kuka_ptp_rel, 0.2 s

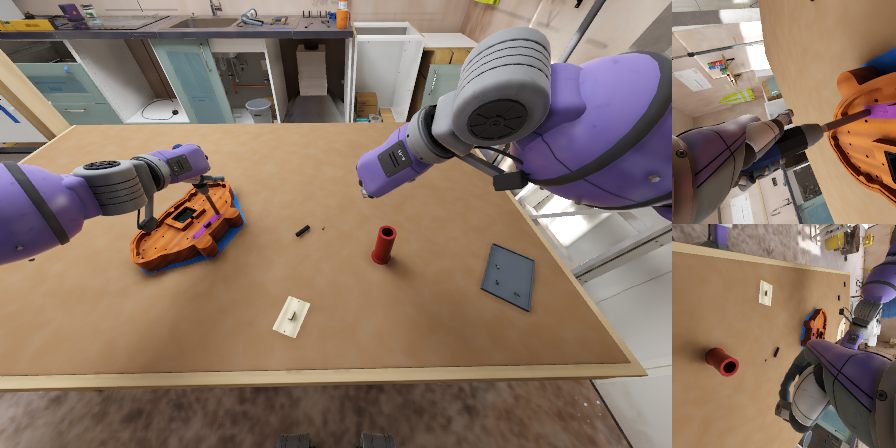R joints 106 47 -67 126 70 -75 -48, 500 -88 985, 70 -17 -70, -20 89 -41, 0, tips 18 39 107, 19 51 108, 7 44 71, -10 41 63. L joints 109 70 -98 103 1 -28 13, 648 354 923, 75 52 -40, -56 83 3, 0, tips 64 -96 78, 21 -35 80, 4 -32 72, -11 -26 52. Torso joints 376. Base. Head 0 50. Camera 179 0 1251, 64 0 -76, 0 -100 0

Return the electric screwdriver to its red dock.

L: GRIP(0.1)
